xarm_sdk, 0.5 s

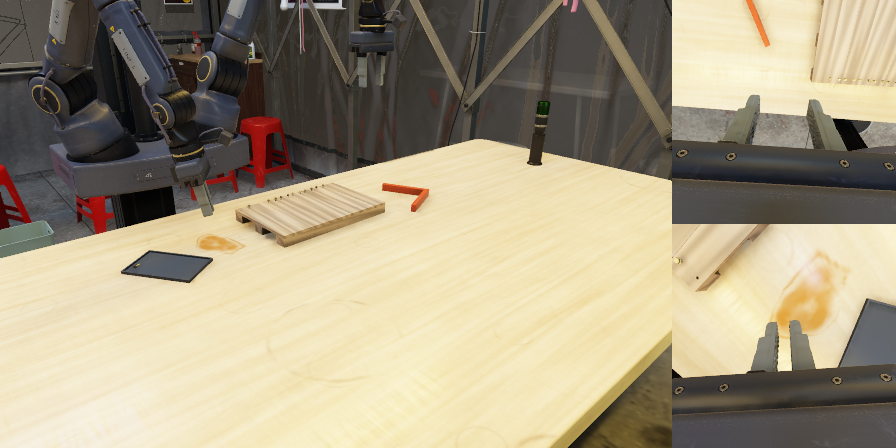R 406 -34 72, 10 17 -98, 83 -56 -1, 11. L 399 451 302, 0 0 -100, 1 -100 0, 48. Base. Camera 1380 -455 477, -72 57 -40, 63 78 0
right.set_servo_cartesian([406.3, -33.6, 72.2, -179.5, -11.5, 56.2])
right.set_gripper_position(85)
left.set_servo_cartesian([398.9, 451.2, 301.7, 180.0, 0.0, 0.5])
left.set_gripper_position(368)
base.move(0.0, 0.0, 0.0)

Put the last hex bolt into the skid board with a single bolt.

right.set_servo_cartesian([424.9, -111.5, 70.8, -179.9, 6.8, 20.7])
right.set_gripper_position(109)
left.set_servo_cartesian([399.0, 451.0, 301.7, 180.0, 0.0, 0.4])
